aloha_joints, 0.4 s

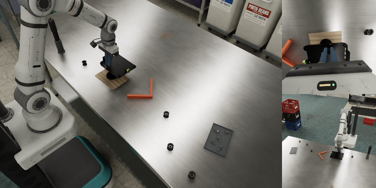R joints -5 18 116 1 53 2, 481 40 102, -13 0 -99, -4 100 1, 9. Torso joints 380. Base. Camera -19 -777 923, 44 49 -75, 74 -68 -1
[-0.089, 0.322, 2.030, 0.014, 0.923, 0.033, 0.09, 0.380, 0.000, 0.000, 0.000]

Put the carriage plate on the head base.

[-0.096, 0.276, 2.125, 0.011, 0.868, 0.042, 0.00, 0.380, 0.000, 0.000, 0.000]
